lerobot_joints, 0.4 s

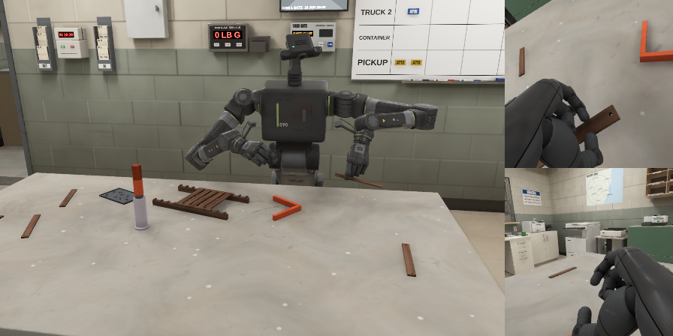R joints 47 34 -34 111 62 -37 33, 545 -23 162, 14 81 -57, 83 22 51, 18, tips 17 24 107, 17 70 108, 6 43 74, -10 40 66, -21 39 59. L joints 85 72 -78 129 63 -61 62, 456 225 83, -4 -23 -97, -100 8 3, 8, tips 17 -31 106, 18 -63 108, 6 -45 63, -10 -43 56, -22 -42 51. Torso joints 180. Base. Camera 1991 135 618, -94 -16 -31, -16 99 -1
{"right_j1.pos": 46.7, "right_j2.pos": 34.1, "right_j3.pos": -34.1, "right_j4.pos": 111.4, "right_j5.pos": 62.4, "right_j6.pos": -37.4, "right_j7.pos": 32.7, "right_grip.pos": 19, "right_thumb_x.pos": 17.0, "right_thumb_y.pos": 23.6, "right_thumb_z.pos": 106.8, "right_index_x.pos": 17.0, "right_index_y.pos": 70.1, "right_index_z.pos": 107.9, "right_middle_x.pos": 6.3, "right_middle_y.pos": 43.5, "right_middle_z.pos": 74.2, "right_ring_x.pos": -9.6, "right_ring_y.pos": 40.3, "right_ring_z.pos": 66.1, "right_little_x.pos": -21.3, "right_little_y.pos": 38.6, "right_little_z.pos": 59.4, "left_j1.pos": 85.4, "left_j2.pos": 72.4, "left_j3.pos": -78.1, "left_j4.pos": 128.5, "left_j5.pos": 62.9, "left_j6.pos": -60.6, "left_j7.pos": 61.6, "left_grip.pos": 8, "left_thumb_x.pos": 17.5, "left_thumb_y.pos": -31.1, "left_thumb_z.pos": 106.3, "left_index_x.pos": 17.8, "left_index_y.pos": -62.7, "left_index_z.pos": 107.6, "left_middle_x.pos": 6.4, "left_middle_y.pos": -44.7, "left_middle_z.pos": 62.9, "left_ring_x.pos": -10.5, "left_ring_y.pos": -43.3, "left_ring_z.pos": 55.6, "left_little_x.pos": -22.0, "left_little_y.pos": -42.0, "left_little_z.pos": 50.8, "t1.pos": 180.3, "forward.pos": 0.0, "left.pos": 0.0, "turn_left.pos": 0.0}

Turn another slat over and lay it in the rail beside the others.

{"right_j1.pos": 37.2, "right_j2.pos": 30.5, "right_j3.pos": -25.5, "right_j4.pos": 116.6, "right_j5.pos": 53.4, "right_j6.pos": -32.3, "right_j7.pos": 45.5, "right_grip.pos": 19, "right_thumb_x.pos": 17.0, "right_thumb_y.pos": 23.4, "right_thumb_z.pos": 106.8, "right_index_x.pos": 17.2, "right_index_y.pos": 69.9, "right_index_z.pos": 107.8, "right_middle_x.pos": 6.3, "right_middle_y.pos": 43.9, "right_middle_z.pos": 73.9, "right_ring_x.pos": -9.7, "right_ring_y.pos": 40.4, "right_ring_z.pos": 65.9, "right_little_x.pos": -20.9, "right_little_y.pos": 38.7, "right_little_z.pos": 58.7, "left_j1.pos": 89.9, "left_j2.pos": 64.4, "left_j3.pos": -77.3, "left_j4.pos": 123.1, "left_j5.pos": 77.7, "left_j6.pos": -52.1, "left_j7.pos": 58.7, "left_grip.pos": 0, "left_thumb_x.pos": 18.0, "left_thumb_y.pos": -37.6, "left_thumb_z.pos": 103.6, "left_index_x.pos": 19.0, "left_index_y.pos": -56.7, "left_index_z.pos": 104.7, "left_middle_x.pos": 6.4, "left_middle_y.pos": -43.9, "left_middle_z.pos": 63.4, "left_ring_x.pos": -10.7, "left_ring_y.pos": -42.9, "left_ring_z.pos": 55.7, "left_little_x.pos": -21.6, "left_little_y.pos": -41.9, "left_little_z.pos": 51.0, "t1.pos": 181.0, "forward.pos": 0.0, "left.pos": 0.1, "turn_left.pos": 0.0}
